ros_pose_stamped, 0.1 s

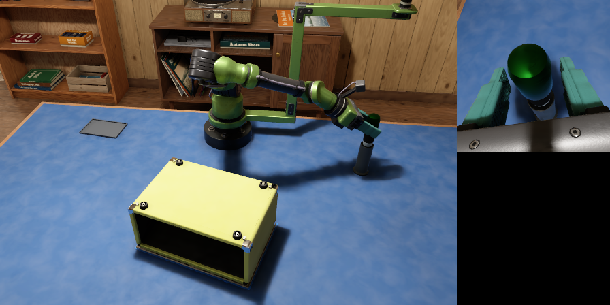R 142 445 171, -14 83 -54, 98 17 1, 56. Camera 1140 166 814, -78 -11 -61, -13 99 -1
pose: {position: {x: 0.1419, y: 0.4447, z: 0.1707}, orientation: {x: -0.564, y: -0.674, z: -0.309, w: 0.363}}
gripper: {position: 0.0558}

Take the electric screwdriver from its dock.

pose: {position: {x: 0.1421, y: 0.4446, z: 0.1712}, orientation: {x: -0.565, y: -0.673, z: -0.307, w: 0.366}}
gripper: {position: 0.0158}
